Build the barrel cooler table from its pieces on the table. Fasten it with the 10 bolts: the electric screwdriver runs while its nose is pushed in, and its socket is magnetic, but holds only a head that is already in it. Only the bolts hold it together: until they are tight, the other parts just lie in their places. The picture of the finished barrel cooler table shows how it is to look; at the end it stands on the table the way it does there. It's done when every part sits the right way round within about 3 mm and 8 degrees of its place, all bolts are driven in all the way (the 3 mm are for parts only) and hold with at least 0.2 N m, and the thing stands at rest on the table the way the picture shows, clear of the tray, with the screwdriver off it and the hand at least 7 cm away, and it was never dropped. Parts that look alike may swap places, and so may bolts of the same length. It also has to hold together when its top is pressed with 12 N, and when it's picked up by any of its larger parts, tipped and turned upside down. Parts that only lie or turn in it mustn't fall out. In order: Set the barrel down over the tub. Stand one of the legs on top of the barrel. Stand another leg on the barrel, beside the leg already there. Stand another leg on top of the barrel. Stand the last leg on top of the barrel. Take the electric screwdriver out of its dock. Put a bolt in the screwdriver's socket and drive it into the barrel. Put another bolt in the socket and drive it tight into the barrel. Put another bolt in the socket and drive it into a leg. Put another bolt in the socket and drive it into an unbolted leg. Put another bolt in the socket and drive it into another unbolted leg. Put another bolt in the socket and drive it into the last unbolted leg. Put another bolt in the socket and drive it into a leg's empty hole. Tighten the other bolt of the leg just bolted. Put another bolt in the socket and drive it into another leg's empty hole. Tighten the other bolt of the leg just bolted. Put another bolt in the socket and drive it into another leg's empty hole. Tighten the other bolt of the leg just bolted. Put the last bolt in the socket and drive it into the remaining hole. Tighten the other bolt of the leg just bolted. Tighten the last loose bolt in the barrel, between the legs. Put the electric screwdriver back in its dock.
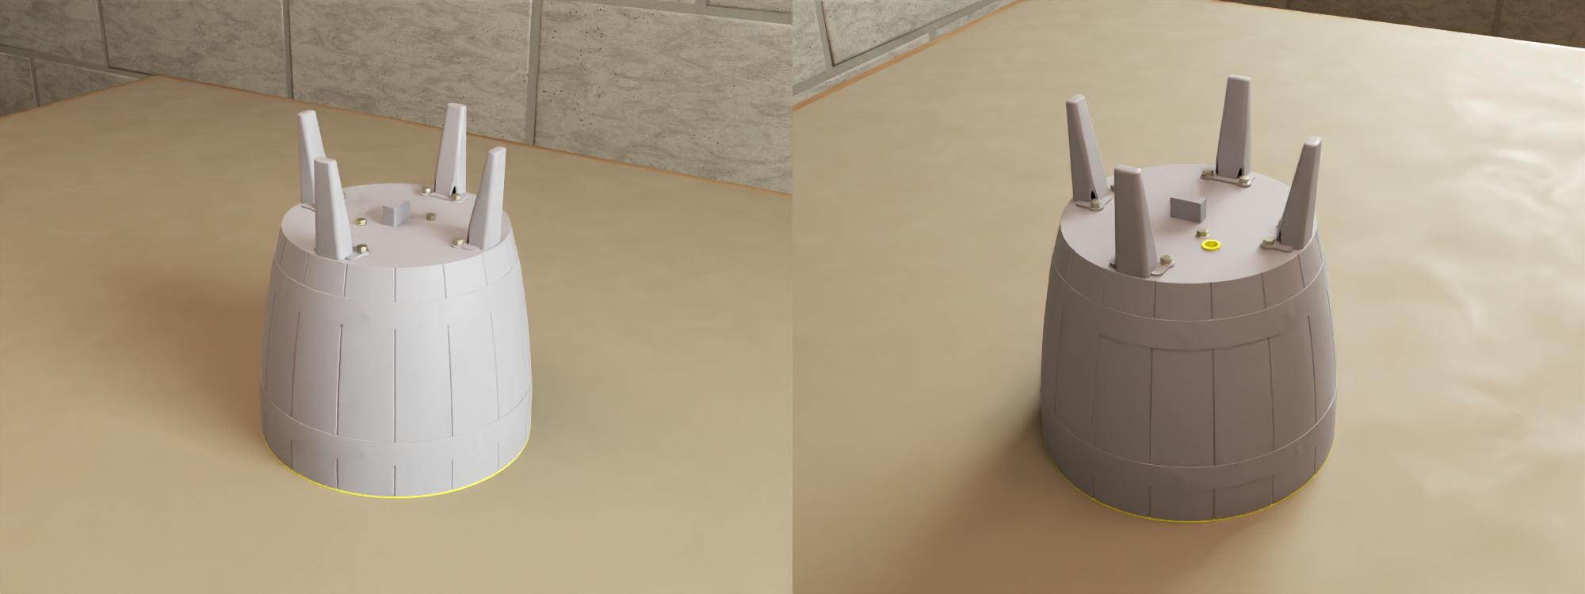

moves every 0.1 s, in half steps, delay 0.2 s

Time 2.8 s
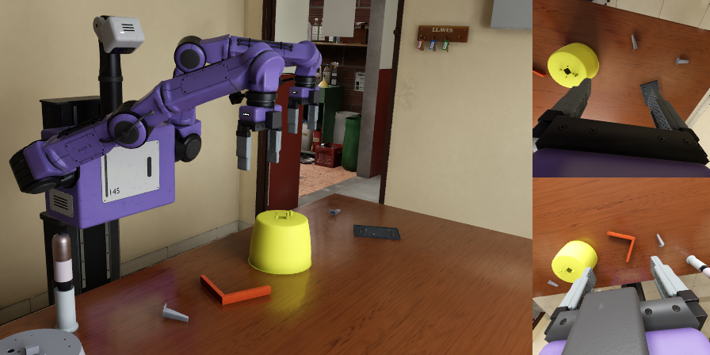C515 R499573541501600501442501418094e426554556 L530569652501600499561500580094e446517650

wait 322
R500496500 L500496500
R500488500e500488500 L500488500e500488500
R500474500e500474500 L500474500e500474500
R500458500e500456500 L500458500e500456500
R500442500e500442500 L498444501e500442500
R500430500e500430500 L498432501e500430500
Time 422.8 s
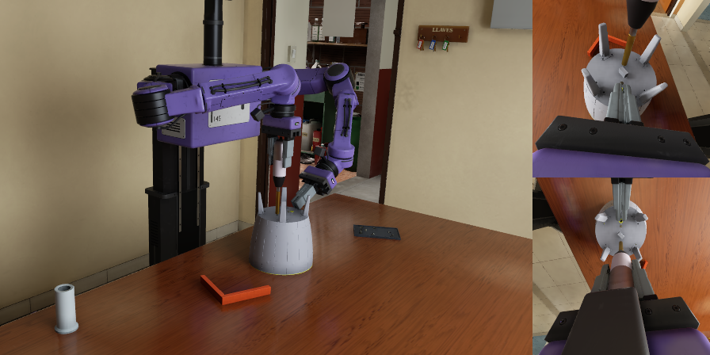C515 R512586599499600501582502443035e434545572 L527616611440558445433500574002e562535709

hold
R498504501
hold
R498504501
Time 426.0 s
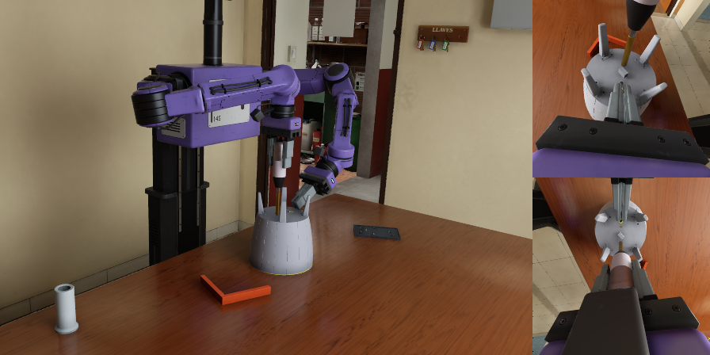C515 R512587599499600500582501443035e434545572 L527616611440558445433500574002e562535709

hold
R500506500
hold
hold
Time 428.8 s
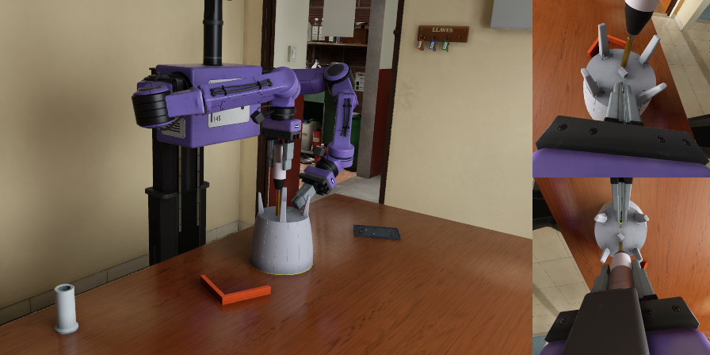C515 R513588599499600500582501443035e435546572 L527615611440558445433500574002e562535709

hold
hold
hold
hold
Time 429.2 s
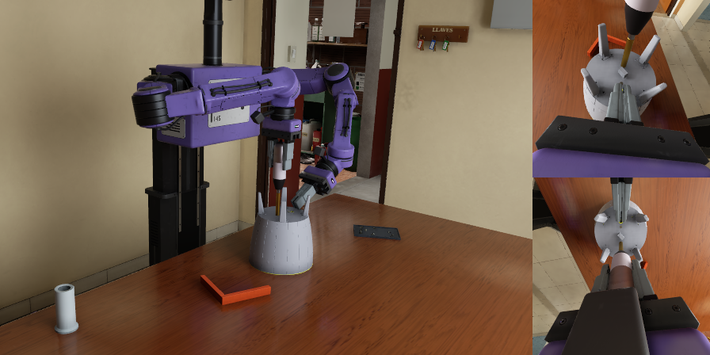C515 R513588599499600500582501443035e435546572 L527615611440558445433500574002e562535709

hold
hold
hold
hold
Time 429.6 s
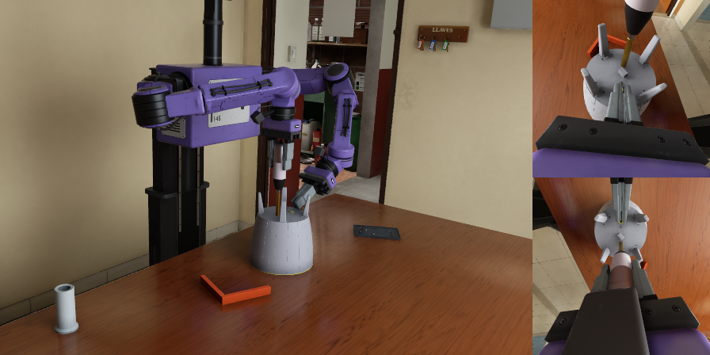C515 R513588599499600500582501443035e435546572 L527615611440558445433500574002e562535709

hold
hold
hold
hold
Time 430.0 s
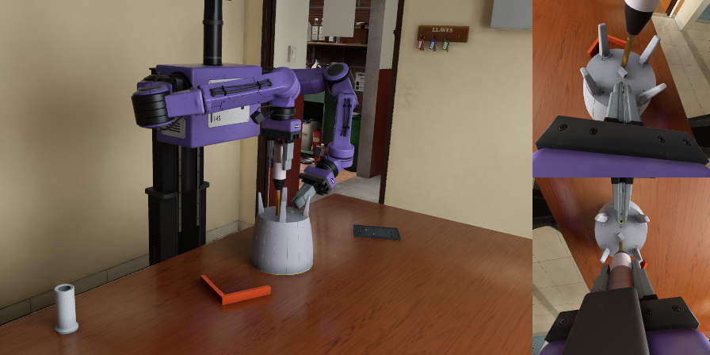C515 R513588599499600500582501443035e435546572 L527615611440558445433500574002e562535709

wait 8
R500504500 L500502500
R500502500 L500504500
R500500500 L500506500
R500500500 L500508500
R500500500 L500508500
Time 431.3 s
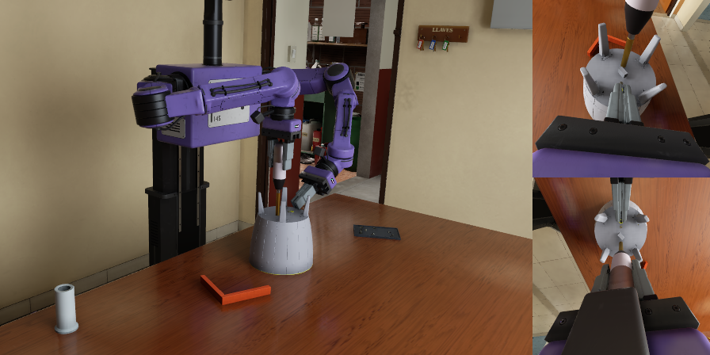C515 R513588599499600500582501443035e435546572 L527616611440558445433500574002e562535709

R500498500 L500508500
R498496501
R498494501
R500490500
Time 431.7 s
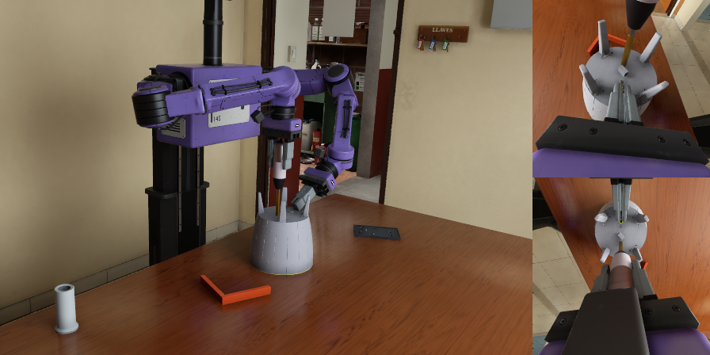C515 R513587599499600500582501443035e435545572 L527617611440558445433500574002e562536708

R500484500
R500482500
hold
hold
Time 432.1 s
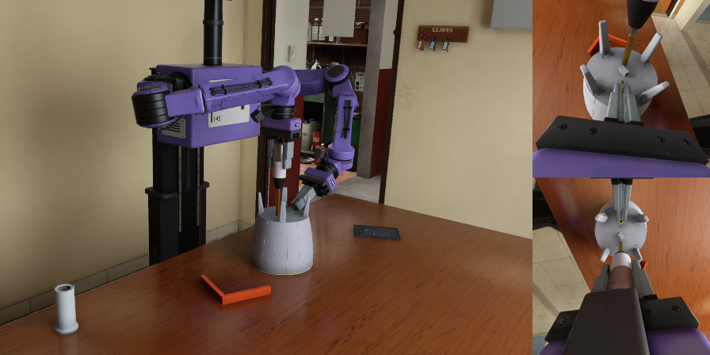C515 R513587599499600501582501443035e435545572 L527617611440558445433500574002e562536709

hold
R500498500
hold
hold
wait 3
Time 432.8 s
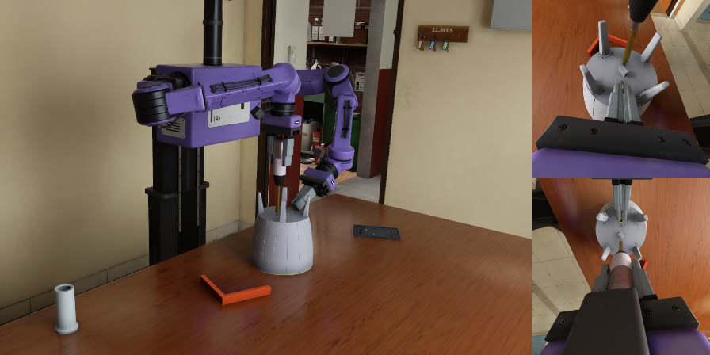C515 R512585599498600501582502443035e435544572 L527617611440558445433500574002e562536708

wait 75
R500496500
R500478500 L506490509
R499454502 L515470519
R503422505e511470503 L539454539
R510398514 L561446559499502498500
R534404535499500498500 L579458574498508494500
R563430558 L589474580497518488507
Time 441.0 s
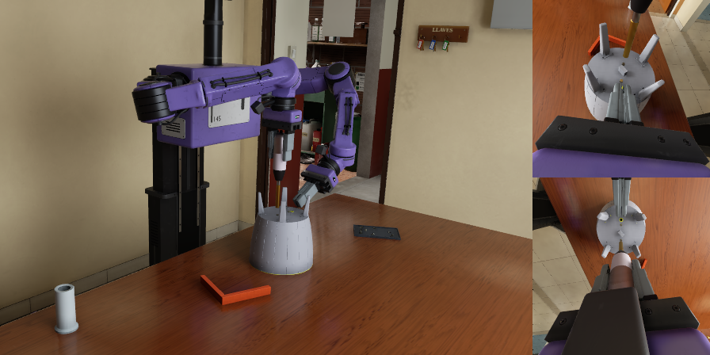C515 R512578599498600501582502443035e436540573 L530613614440558445433500574002e564531714

R585462579 L592500575497528480500e514492544
R595480587 L590520568495536474500
R598486592 L588536560496540470500
R598488592 L585542556498540468500
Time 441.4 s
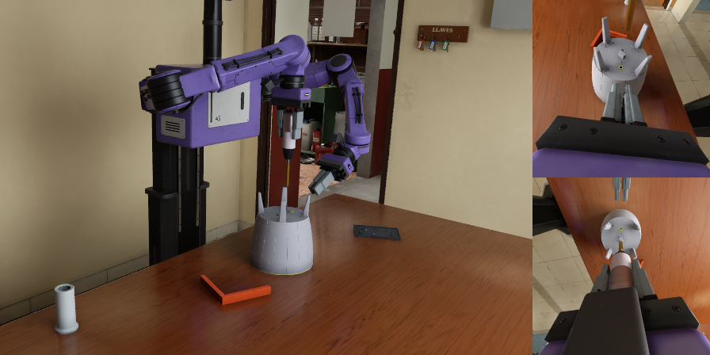C515 R520568606499600501582501443035e446535576 L542608625439561448438505578008e566528721

R596486593 L585542556501538463500
R594486591 L585542556500534461500
R586488583 L587542558502532458500
R572490570 L587542558503528458500
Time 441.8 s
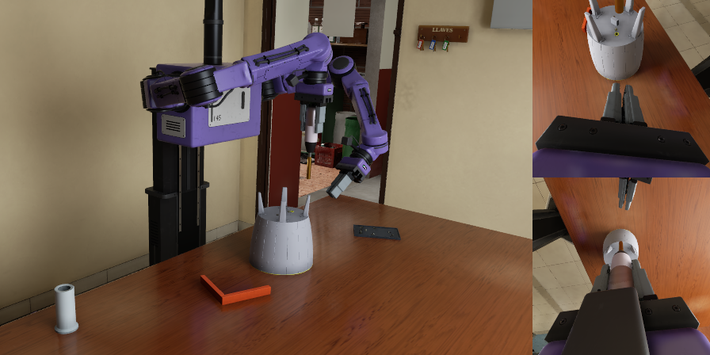C515 R536566621498600501582502443035e464532585 L556614634441570460458516589008e567530722

R552492548 L587542556505526455500
R532496529 L587540556509522454500
R516498512 L586540554510520452500
R507502504 L586540552510518452500e495484495
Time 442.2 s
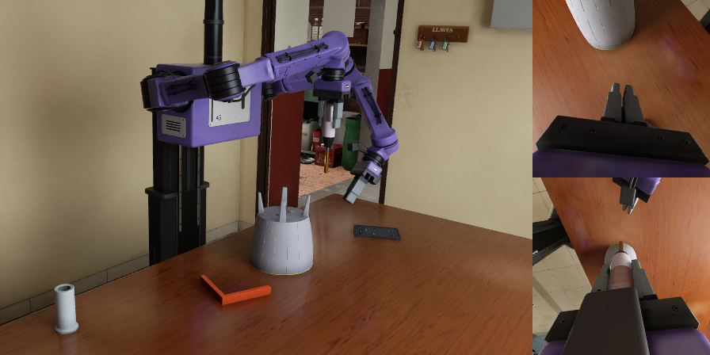C515 R548564633499600500582501443035e476530596 L570620642452582469478522595008e566528722

R502502501 L585540550512514451500
R501504502 L585540548512512451500
R501504502 L585538548514508451500
R500504500 L583536551516506450500
